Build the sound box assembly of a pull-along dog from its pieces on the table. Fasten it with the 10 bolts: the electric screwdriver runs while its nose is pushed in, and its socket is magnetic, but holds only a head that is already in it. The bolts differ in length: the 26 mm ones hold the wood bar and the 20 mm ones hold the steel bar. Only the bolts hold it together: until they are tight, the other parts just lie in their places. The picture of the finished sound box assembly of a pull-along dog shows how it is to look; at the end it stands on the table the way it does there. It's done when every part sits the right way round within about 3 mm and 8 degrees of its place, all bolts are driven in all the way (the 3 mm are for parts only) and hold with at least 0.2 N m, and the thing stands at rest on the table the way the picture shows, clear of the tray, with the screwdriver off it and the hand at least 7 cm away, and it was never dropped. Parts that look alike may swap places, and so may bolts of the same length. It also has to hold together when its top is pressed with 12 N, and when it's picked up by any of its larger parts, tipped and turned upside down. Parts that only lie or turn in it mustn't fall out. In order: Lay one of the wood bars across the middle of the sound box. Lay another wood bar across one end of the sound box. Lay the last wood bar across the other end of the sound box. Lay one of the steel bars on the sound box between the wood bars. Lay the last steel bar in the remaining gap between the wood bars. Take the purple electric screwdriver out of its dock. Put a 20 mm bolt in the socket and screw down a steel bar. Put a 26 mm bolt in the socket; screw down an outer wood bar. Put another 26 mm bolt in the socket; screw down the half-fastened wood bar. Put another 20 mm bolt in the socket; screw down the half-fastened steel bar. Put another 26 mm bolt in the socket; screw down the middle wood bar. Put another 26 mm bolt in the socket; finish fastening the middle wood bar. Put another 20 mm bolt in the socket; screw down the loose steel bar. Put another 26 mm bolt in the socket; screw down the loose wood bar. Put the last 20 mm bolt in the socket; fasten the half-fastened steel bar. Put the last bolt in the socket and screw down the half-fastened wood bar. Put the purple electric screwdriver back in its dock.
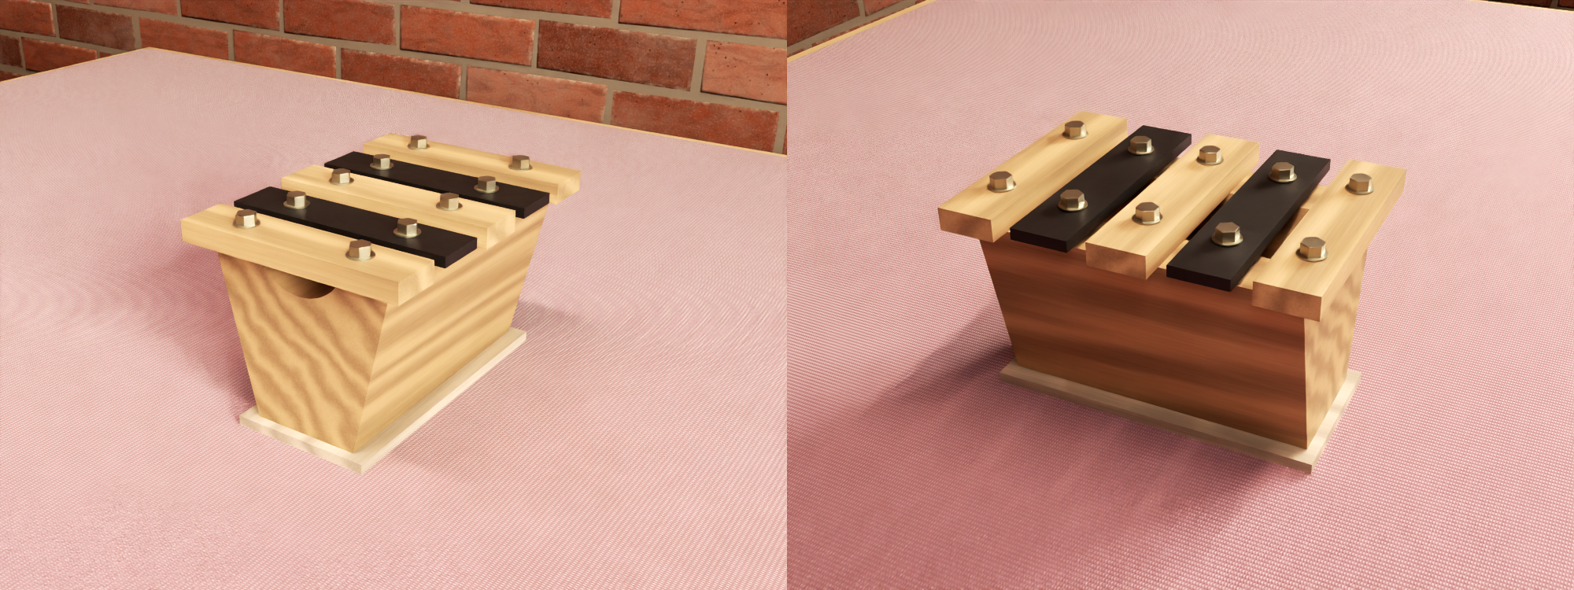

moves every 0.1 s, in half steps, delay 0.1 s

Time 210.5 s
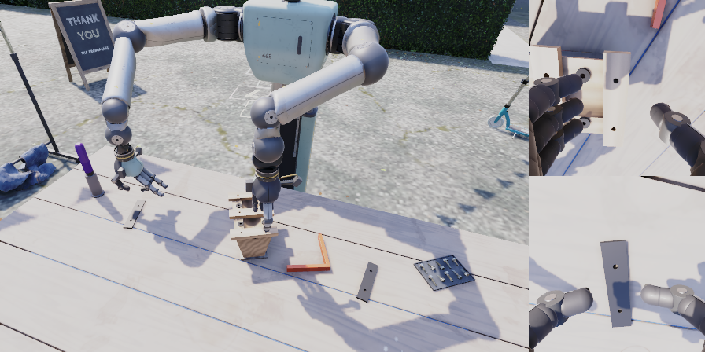C538 R390684460501600500600499496038t500471629i523601631m500527630r477600631e392569522 L505657405500600500513500401059t500539645i523462646m500462646r477462647e565560441

Rr500504496
Ri500503497
R502498502i500503497
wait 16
R502504496
R503512488
R505524478
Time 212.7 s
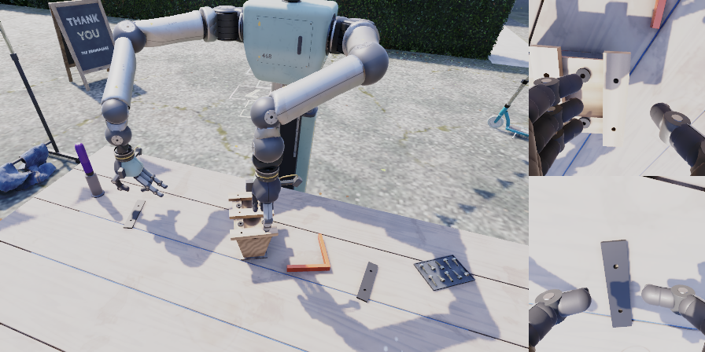C538 R390684460501600500600499496040t500470629i523600631m500527630r477600631e392569521 L505657405500600500513500401059t500539645i523462646m500462646r477462647e565560441

R503536472498498502500
R502540466
R500540466
R501536474
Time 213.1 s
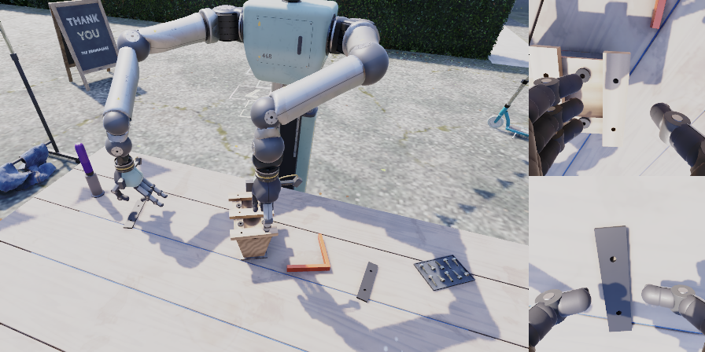C538 R390692454500600500600500496040t500470629i523600631m500527630r477600631e397575514 L505657405500600500513500401059t500539645i523462646m500462646r477462647e565560441

R501532484
R500524492
R502516498
R504510502
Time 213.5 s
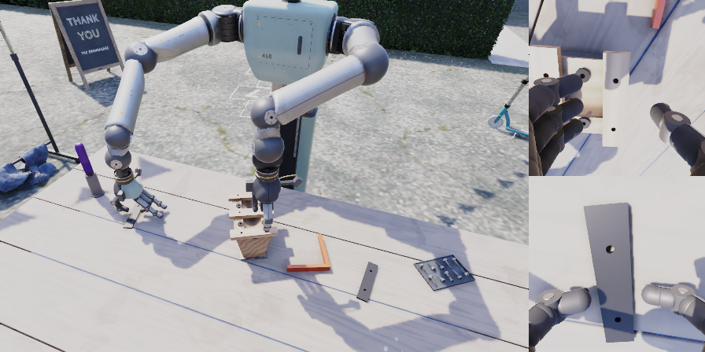C538 R390700449500600500600500496040t500470629i523600631m500527630r477600631e403582509 L505657405500600500513500401059t500539645i523462646m500462646r477462647e565560441

hold
R504498500
hold
hold
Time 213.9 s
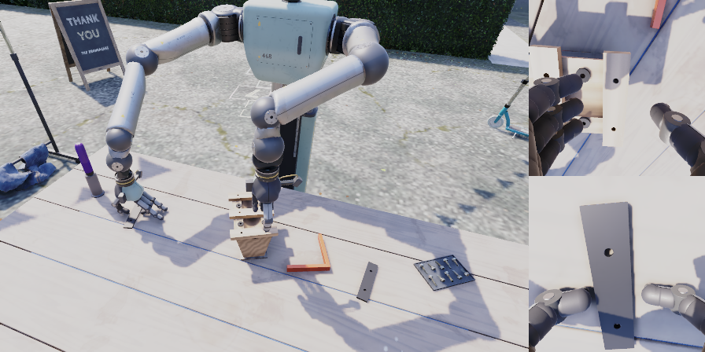C538 R390701449500600499600500496040t500470629i523600631m500527630r477600631e403583508 L505657405500600500513500401059t500539645i523462646m500462646r477462647e565560441

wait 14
Rt500504500i500502498m500497500r500503498
Rt500506500m500495500
hold
Rm500495500
